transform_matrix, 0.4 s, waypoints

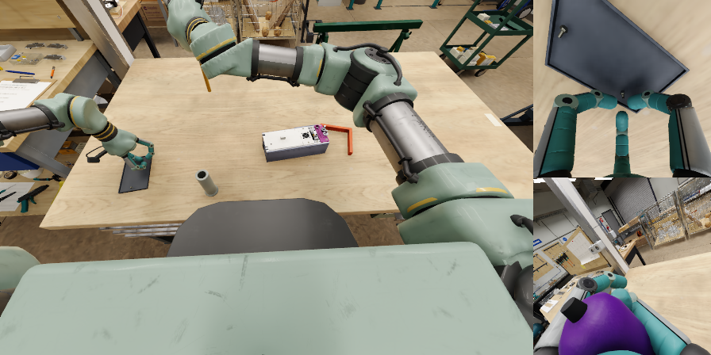R 656 189 394, 86 51 -1, 22 -40 -89, 10, tips 0 -1 137, -14 -8 56, 18 -12 84. L 493 432 16, 2 -15 -99, 31 94 -14, 17, tips 0 17 133, 14 -8 133, -14 -8 132. Base. Camera 93 0 569, 49 -3 -87, -5 -100 0
right matrix: 0.455 0.221 0.862 0.656 -0.764 -0.399 0.506 0.189 0.456 -0.890 -0.013 0.394; gripper: 0.010; thumb: 0.000 -0.001 0.137; index: -0.014 -0.008 0.056; middle: 0.018 -0.012 0.084
left matrix: -0.952 0.307 0.016 0.493 0.301 0.941 -0.154 0.432 -0.062 -0.141 -0.988 0.016; gripper: 0.017; thumb: 0.000 0.017 0.133; index: 0.014 -0.008 0.133; middle: -0.014 -0.008 0.132
base: 0.000 0.000 0.000

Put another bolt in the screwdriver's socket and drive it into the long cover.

right matrix: 0.458 0.216 0.862 0.656 -0.762 -0.403 0.506 0.189 0.457 -0.889 -0.020 0.394; gripper: 0.000; thumb: 0.000 0.000 0.137; index: 0.011 0.012 0.019; middle: -0.023 0.002 0.021
left matrix: -0.951 0.308 0.018 0.493 0.301 0.941 -0.154 0.432 -0.065 -0.141 -0.988 0.003; thumb: 0.000 0.016 0.133
